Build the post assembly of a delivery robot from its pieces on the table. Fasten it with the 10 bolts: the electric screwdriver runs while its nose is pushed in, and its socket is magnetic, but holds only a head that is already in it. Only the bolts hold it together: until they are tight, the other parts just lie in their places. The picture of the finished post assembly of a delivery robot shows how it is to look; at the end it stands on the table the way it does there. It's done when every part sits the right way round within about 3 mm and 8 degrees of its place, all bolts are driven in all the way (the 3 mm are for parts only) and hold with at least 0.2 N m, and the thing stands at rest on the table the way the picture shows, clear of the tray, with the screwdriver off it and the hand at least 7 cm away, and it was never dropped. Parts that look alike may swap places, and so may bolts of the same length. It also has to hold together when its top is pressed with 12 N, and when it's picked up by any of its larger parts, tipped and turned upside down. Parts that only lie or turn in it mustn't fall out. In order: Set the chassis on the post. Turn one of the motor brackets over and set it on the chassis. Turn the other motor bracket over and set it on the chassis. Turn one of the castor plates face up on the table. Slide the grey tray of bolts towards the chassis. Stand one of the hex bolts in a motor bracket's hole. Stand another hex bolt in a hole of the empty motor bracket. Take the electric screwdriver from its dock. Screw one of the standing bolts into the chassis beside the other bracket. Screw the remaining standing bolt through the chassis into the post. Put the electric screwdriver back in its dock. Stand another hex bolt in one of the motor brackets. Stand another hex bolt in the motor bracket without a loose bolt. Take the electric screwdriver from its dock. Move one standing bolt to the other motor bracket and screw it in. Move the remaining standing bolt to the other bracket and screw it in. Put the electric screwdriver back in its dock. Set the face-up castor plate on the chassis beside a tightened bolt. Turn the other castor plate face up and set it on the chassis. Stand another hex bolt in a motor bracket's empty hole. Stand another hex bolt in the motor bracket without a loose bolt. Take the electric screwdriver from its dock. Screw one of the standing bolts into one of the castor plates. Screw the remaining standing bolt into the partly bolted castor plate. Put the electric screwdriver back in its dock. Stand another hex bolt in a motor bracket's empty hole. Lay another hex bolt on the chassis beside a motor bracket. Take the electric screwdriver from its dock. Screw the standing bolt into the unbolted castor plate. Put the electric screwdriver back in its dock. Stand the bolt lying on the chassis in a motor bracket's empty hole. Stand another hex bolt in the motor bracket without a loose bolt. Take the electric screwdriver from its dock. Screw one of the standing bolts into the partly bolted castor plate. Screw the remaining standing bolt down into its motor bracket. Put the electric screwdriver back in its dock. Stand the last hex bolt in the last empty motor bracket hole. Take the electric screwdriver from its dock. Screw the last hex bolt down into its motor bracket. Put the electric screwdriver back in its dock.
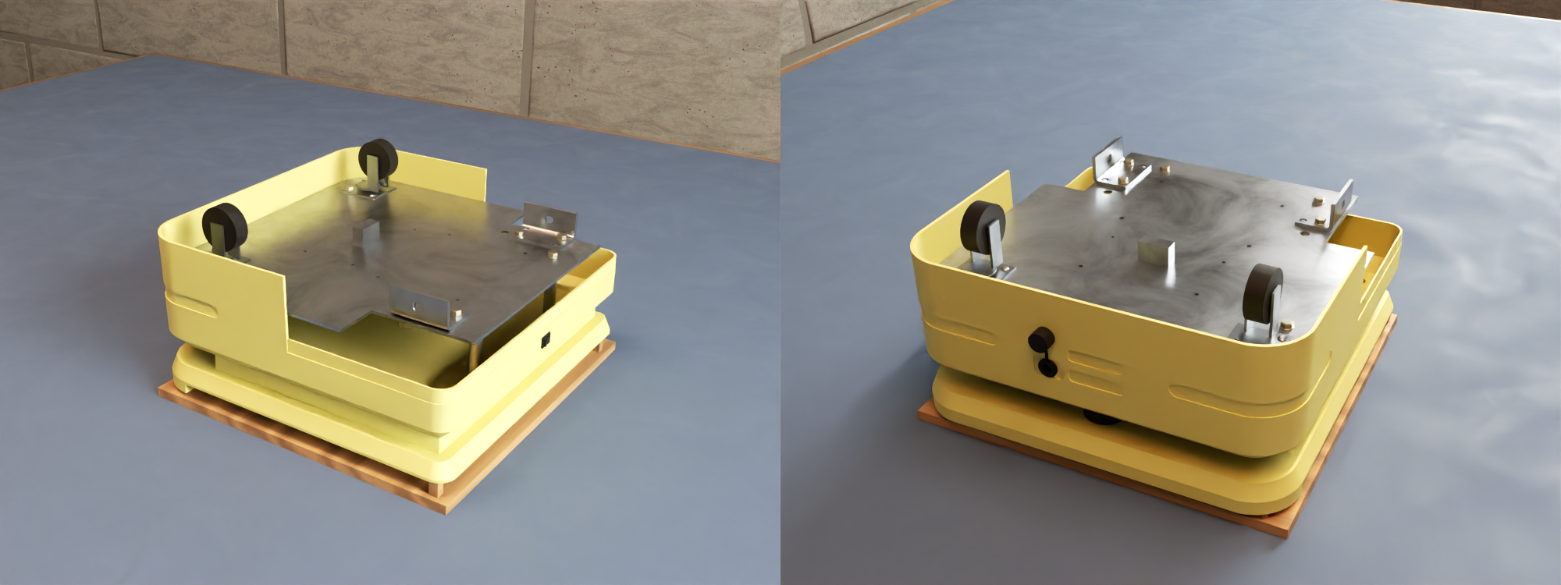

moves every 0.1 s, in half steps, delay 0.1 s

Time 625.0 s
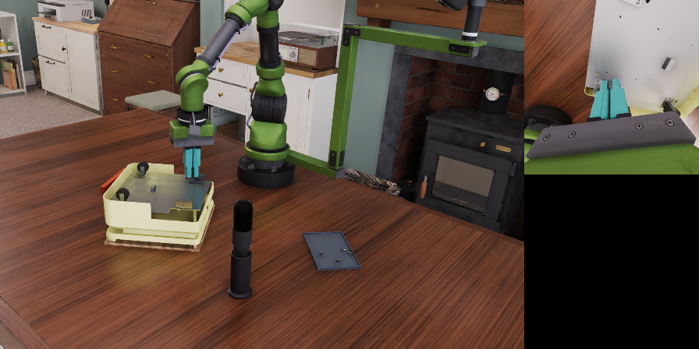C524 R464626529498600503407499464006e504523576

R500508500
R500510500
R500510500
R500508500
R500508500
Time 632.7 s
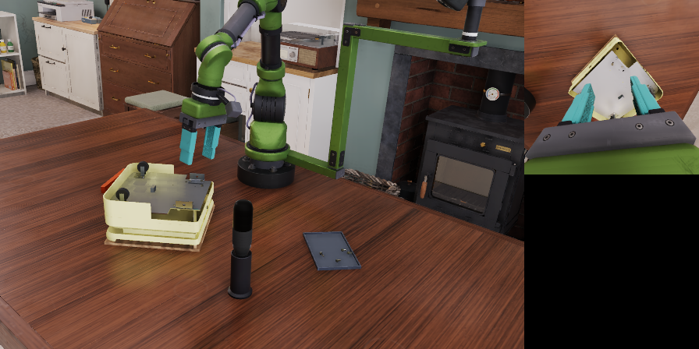C524 R471604501485599497443489418060e507524572

R525478430503462510500
R527480431503464510500
R527482429503464510500
R529486430504462512500
R531488431504464512500
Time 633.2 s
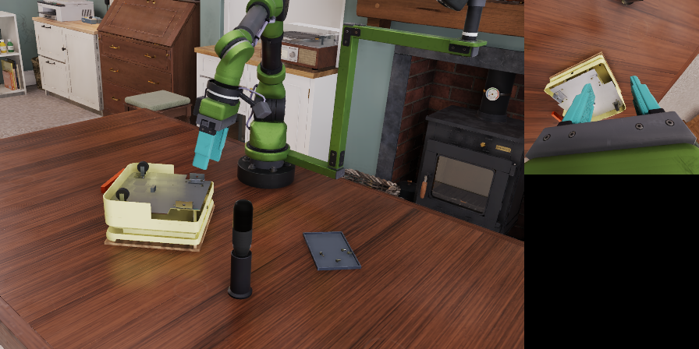C524 R478598482478597494475488404060e508528560

R533490431506464511500
R533492431506464511500
R535496432506464513500
R537498433506464513500
R536502439506468511500
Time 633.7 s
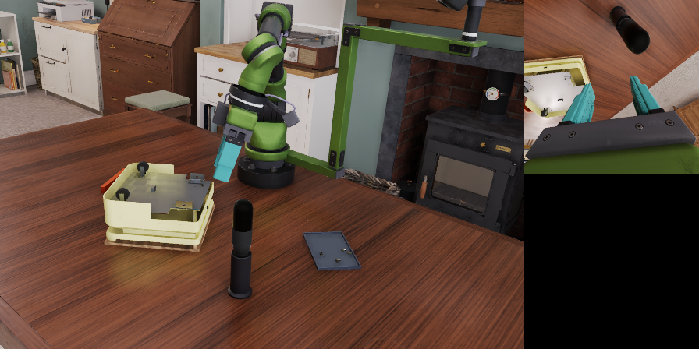C524 R486596464469595491509493401060e511536547

R533504448507472509500
R525506463504478506500
R518506475502486505500
R507504488501494503500
R501500496
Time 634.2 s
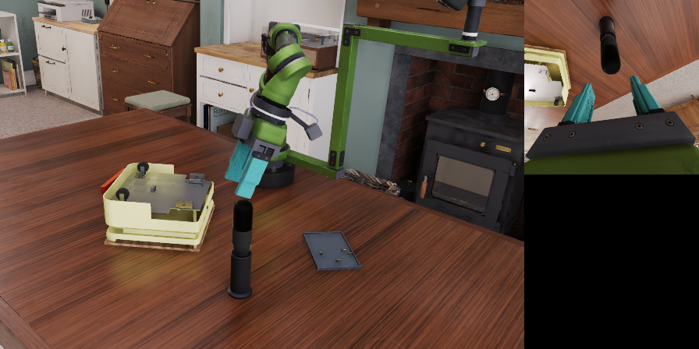C524 R494597452465593488532500405060e514545537

hold
R500500500
hold
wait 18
R500502500
R500520500500498500500
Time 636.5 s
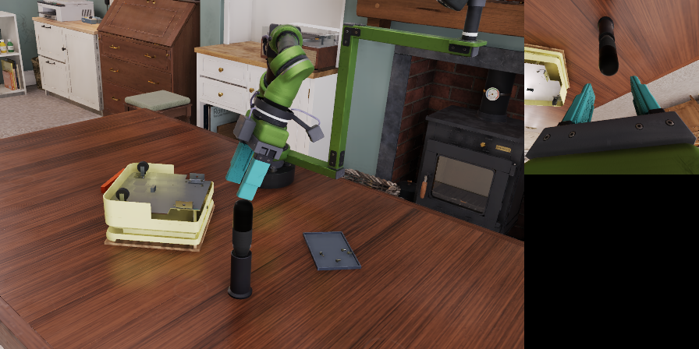C524 R494597451465593488532500405060e515546536

R500542500
R500562500
R500572500
R500564500499500502500
R502548501
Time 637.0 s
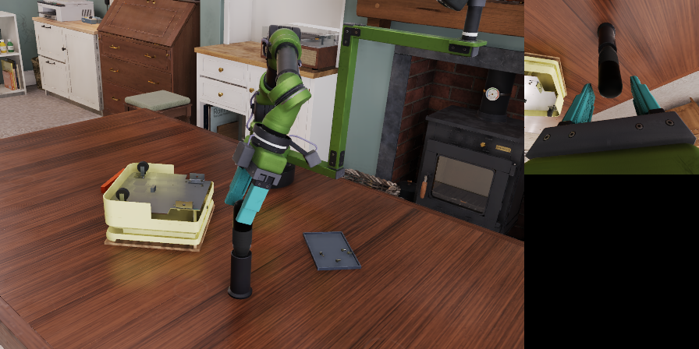C524 R494611451465593488533501406060e514546536

R502526501
R500510500
hold
hold
hold
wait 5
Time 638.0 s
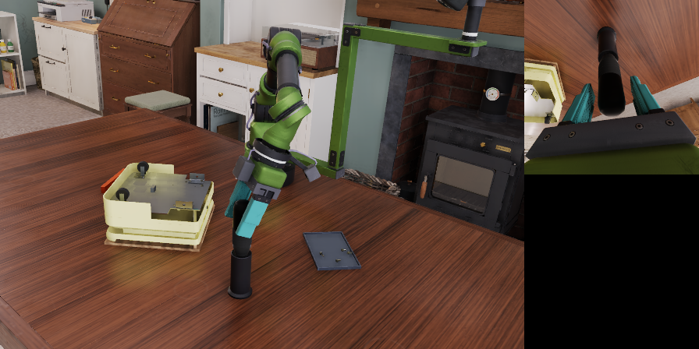C524 R494616451464592488533500406060e515547535

R500500500500500500460
R500500500500500500460
R500500500500500500460
hold
hold
R500500500500500500460
R500500500500500500490
R500500500500500500490
R500500500500500500490
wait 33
R500498500
R500478500
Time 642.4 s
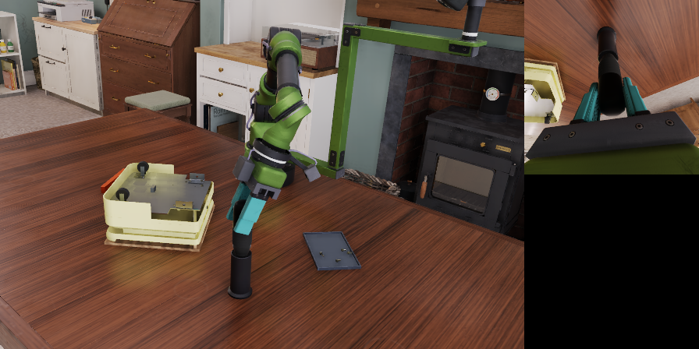C524 R494616451464592488533500406038e515547535

R500450500
R500416500
R500400500
R497396507498498499500
R492404521496496500500
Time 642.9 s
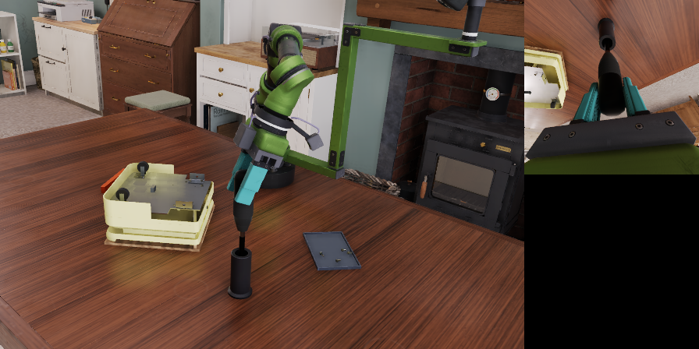C524 R494598452464593488533500406038e515545536

R477430547491494501500
R464460576487494501500
R458480593487492501500
R458488597487492501500
R458490597487492501500
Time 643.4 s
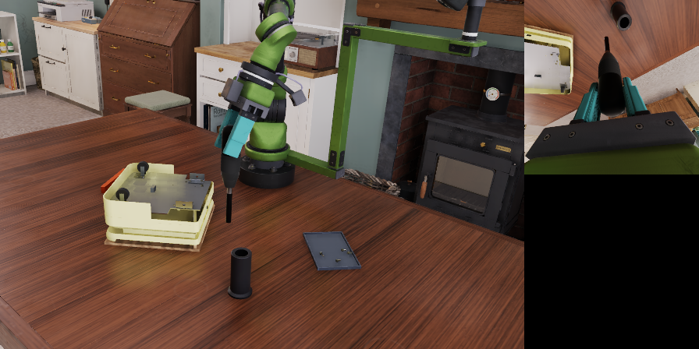C524 R486585469464590476540491409038e512530557

R457492599487492501500
R455492599488492504500
R456494597488492504500
R456496597486490503500
R456500597486490503500
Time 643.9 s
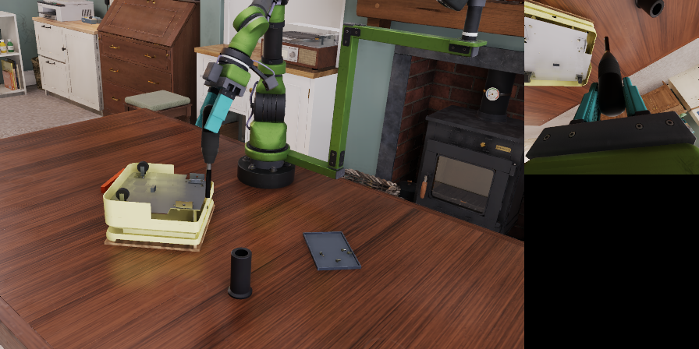C524 R475584495465585461547481414038e510521589

R459504589489492502500
R464510576490494503500
R475518548493496502500
R487526516
R496520500499500502500
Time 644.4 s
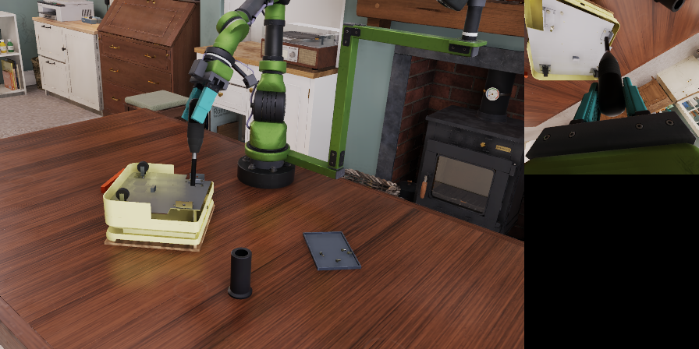C524 R466587513466580451553474419038e512524613

hold
hold
hold
Re508500497
hold
hold
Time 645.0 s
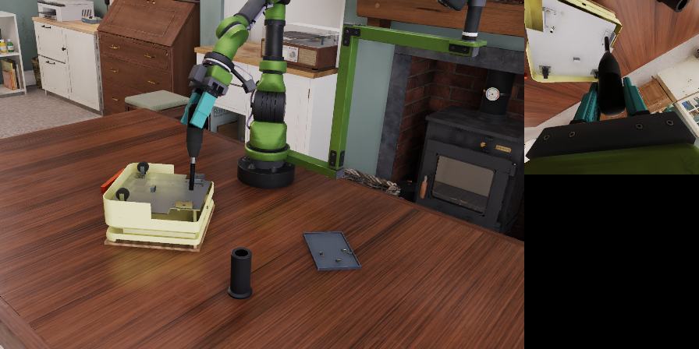C524 R466589513465580451553474419038e512523612

R502498501498500499500
hold
R500498500
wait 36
R500500500
R503504497
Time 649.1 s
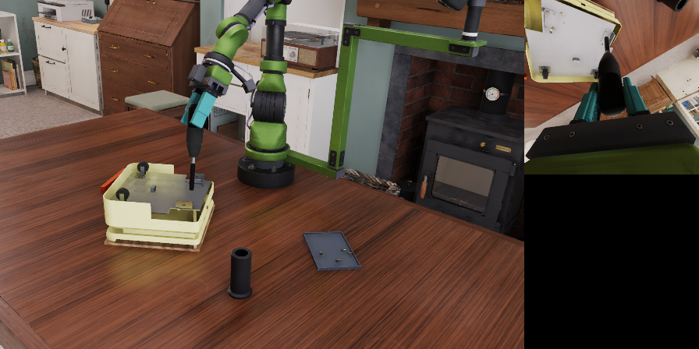C524 R466589513465580451553474420038e513523612

R504510495
R502514494
R500514494
R500512494
R501510496
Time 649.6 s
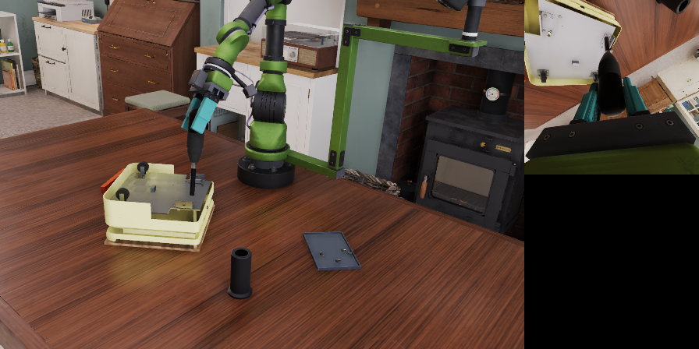C524 R466592512465580451553474420038e513523610

R501508498
R499506497
R499506497
hold
R500502500
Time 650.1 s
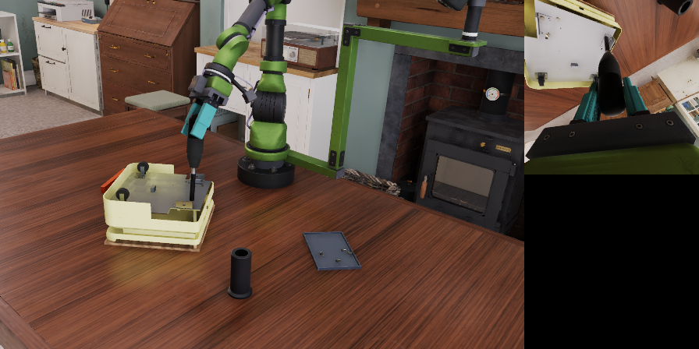C524 R466594511465580451553474420038e512522608

R500500500499496502500
R503500499500484504500
R503500497500470511500
R504500495501464513500
R503498497501462513500
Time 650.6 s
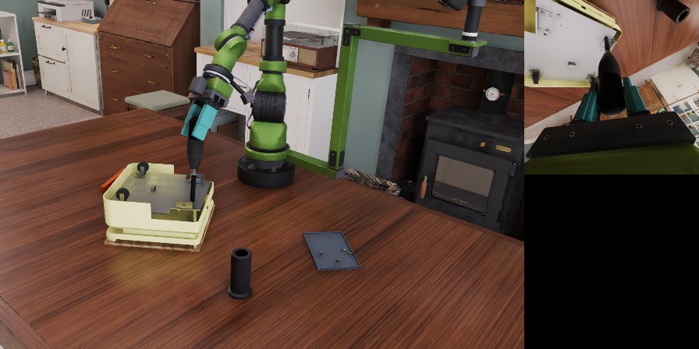C524 R466595510468579447563476426038e511523609

R503498499502462511500
R503498499502464511500
R503498499502464511500
R504498500501464513500
R504498500501462513500
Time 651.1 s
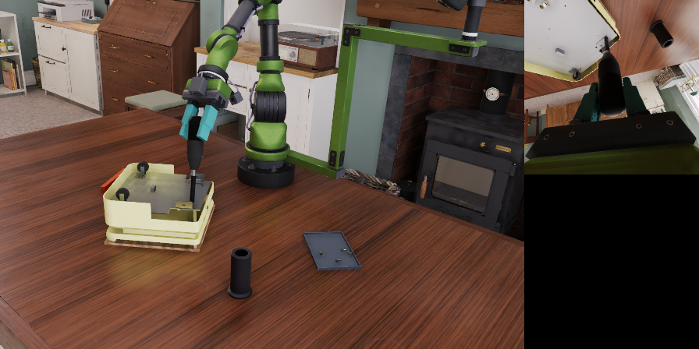C524 R467595510479576439586485452037e505524613

R504500500502462511500
R503500499502464511500
R504500500502464511500
R504500500501464513500
R504500500501462513500
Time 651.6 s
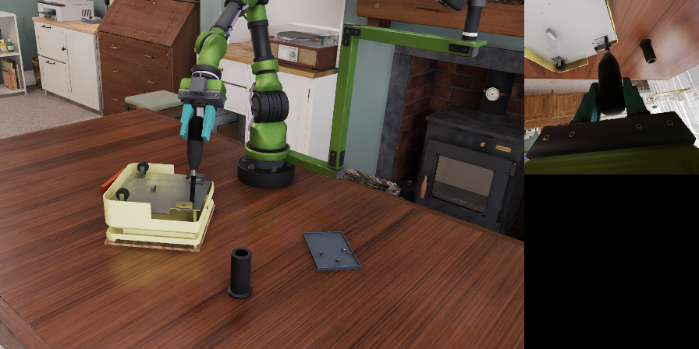C524 R468595509492575435599496483037e495527617

R504502501502462511500
R504500501502466511500
R504498501502480507500
R502494501
R501490503
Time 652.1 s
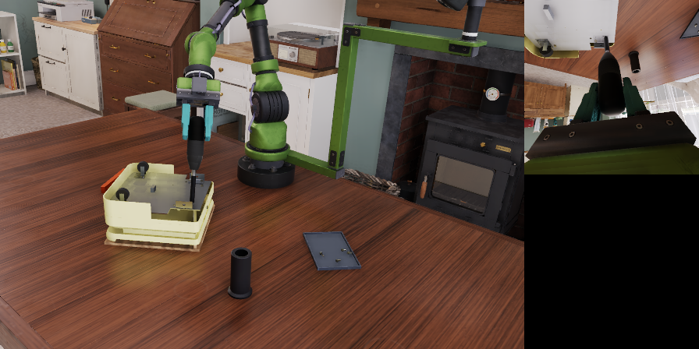C524 R469595509503575434599506512037e495526615

R500484500504500500500
R498476482518500498500
R496470462531500497500
R495470451537500497500
R497476454533500498500
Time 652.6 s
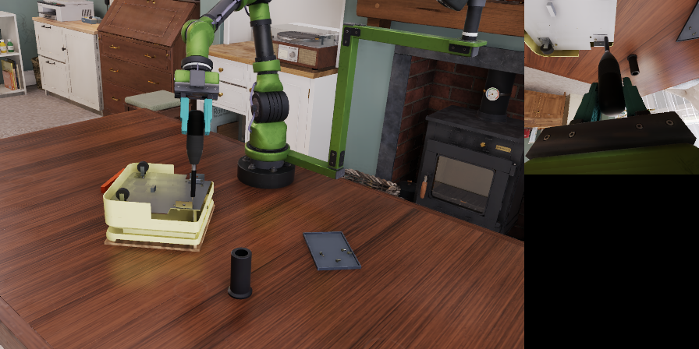C524 R469590506505584445599503513037e500523605

R497486473520500499500
R499494491
hold
hold
hold
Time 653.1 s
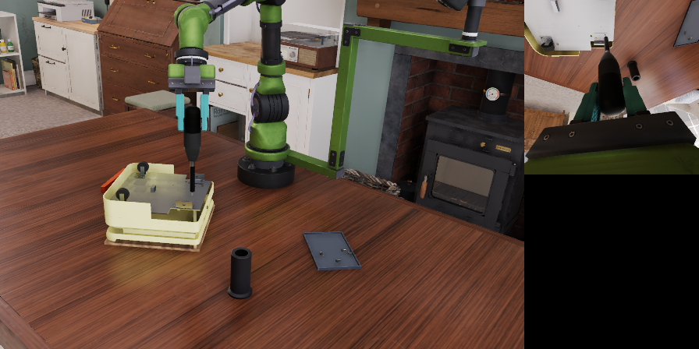C524 R468587500506591459599500514037e507521587

R500498500
hold
hold
hold
hold
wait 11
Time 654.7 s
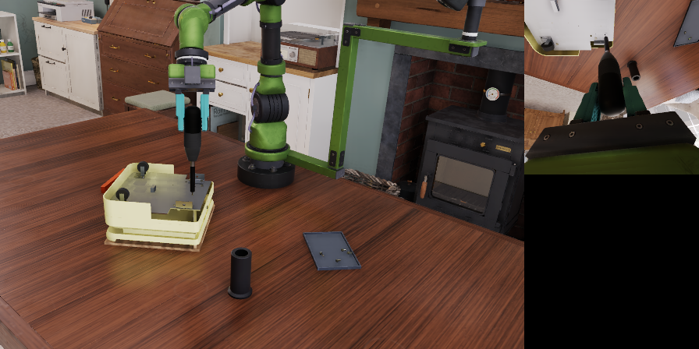C524 R468587500506591459599500513037e507521588

hold
hold
hold
hold
hold
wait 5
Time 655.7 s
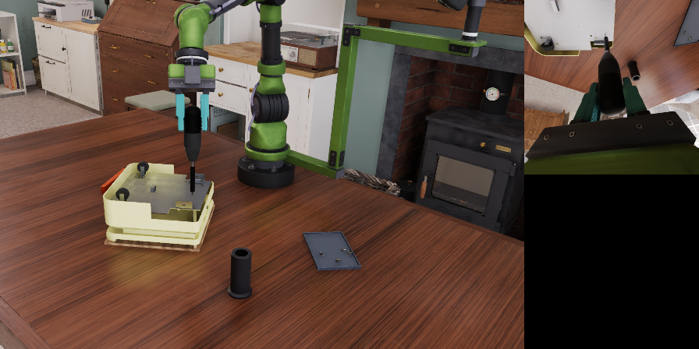C524 R468587500506591459599500513037e507521588

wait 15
R500496500
R492478499
R482456497
R462436494502500501500
R443426491
